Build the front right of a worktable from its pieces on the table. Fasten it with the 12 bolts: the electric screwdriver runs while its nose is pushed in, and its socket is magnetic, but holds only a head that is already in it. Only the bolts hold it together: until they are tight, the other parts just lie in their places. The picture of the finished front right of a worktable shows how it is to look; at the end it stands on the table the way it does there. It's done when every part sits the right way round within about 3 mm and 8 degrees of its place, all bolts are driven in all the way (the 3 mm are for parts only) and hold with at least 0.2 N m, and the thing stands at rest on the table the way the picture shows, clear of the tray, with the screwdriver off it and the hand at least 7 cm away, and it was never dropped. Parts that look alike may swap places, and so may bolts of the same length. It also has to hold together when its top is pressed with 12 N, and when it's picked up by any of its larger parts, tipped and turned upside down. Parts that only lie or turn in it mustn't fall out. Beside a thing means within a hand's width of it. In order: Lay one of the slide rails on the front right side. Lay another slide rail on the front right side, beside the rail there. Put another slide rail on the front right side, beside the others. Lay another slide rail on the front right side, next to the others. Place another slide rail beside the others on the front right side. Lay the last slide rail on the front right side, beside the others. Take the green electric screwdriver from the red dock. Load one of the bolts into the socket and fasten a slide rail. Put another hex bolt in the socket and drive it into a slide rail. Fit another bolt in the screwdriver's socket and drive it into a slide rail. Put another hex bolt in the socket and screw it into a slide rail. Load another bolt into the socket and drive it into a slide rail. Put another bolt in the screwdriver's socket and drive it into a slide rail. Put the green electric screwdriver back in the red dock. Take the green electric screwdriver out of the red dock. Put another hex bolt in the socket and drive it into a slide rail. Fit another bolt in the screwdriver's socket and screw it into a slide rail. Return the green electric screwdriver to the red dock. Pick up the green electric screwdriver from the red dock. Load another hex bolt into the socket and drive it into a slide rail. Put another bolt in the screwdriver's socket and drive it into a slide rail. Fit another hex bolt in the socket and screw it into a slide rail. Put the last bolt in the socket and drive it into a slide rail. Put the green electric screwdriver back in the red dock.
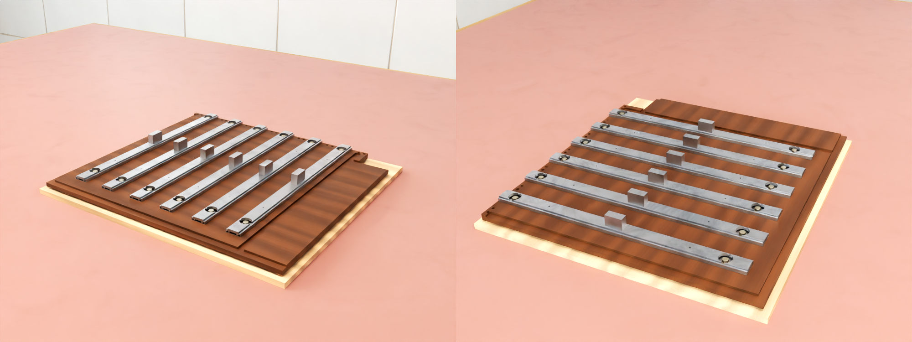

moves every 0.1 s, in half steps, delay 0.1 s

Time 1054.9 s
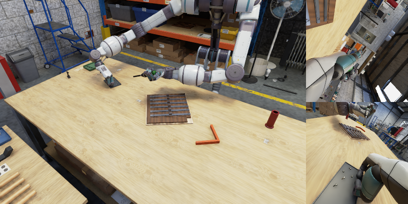C537 R407711589506600503559498419000t524544633i527573635m509555593e466631675 L487639526447418480539455581000t585383598i531445596m507451587e630662533

R483492498500524500500t500499500e498490519
R483494498500526500500 Le497496495
R489496498500518500500
hold
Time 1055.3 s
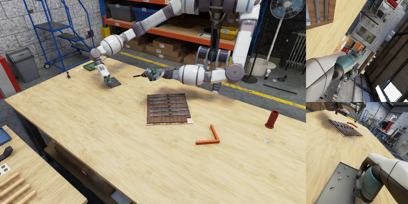C537 R403709588507600502544499410000t524543633i527573636m509555593e466629678 L487639526447418480539455581000t585383598i531445596m507451587e629662532

hold
hold
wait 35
R500500502500502500500
R502500502500506500500
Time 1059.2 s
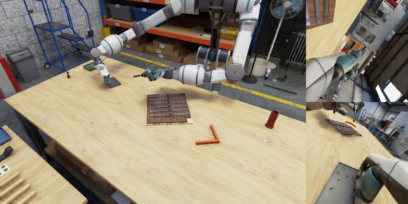C537 R403709588507600502543499410000t524543633i527573636m509555593e466629679 L487639526447418480539455581000t585383598i531445596m507451587e629661532

R504502501500508500500
R506502501500510500500
R506504501500510500500
R504504501500510500500
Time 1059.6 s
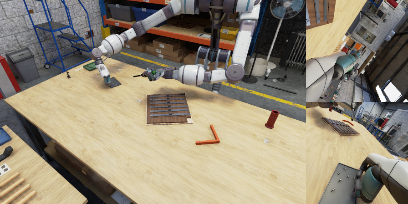C537 R404710588507600502537499407000t524543633i527573636m509555593e466629681 L487639526447418480539455581000t585383598i531445596m507451587e629661532

R504504501500510500500
R504504501498510500500
R504504499498510500500
R504506501500508500500
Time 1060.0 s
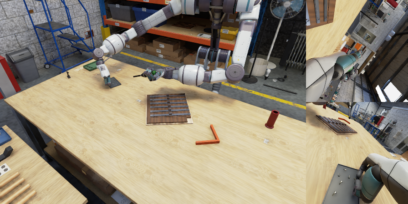C537 R405711588507600501530499405000t524543633i527573636m509555593e467629685 L487639526447418480539455581000t585383598i531445596m507451587e629661532

R502506500500506500500
R500508500
R500510500
R500512502
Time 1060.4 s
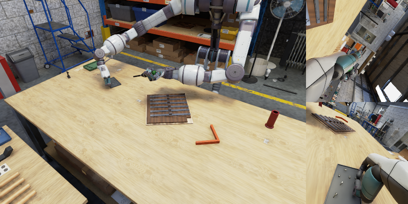C537 R405712588507600500527498404000t524543633i527573635m509555593e468630686 L487639526447418480539455581000t585383598i531445596m507451587e629661532

R500500502
Ri499502501
hold
R500500500i500501500
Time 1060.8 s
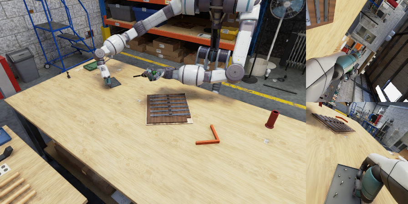C537 R405712588507600500527498404000t524543633i527573635m509555593e468630686 L487639526447418480539455581000t585383598i531445596m507451587e629661532

hold
Ri500500501
hold
hold
hold
hold
hold
hold
hold
hold
hold
hold
hold
hold
Ri499501500
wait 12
R502500500
R504500499
hold
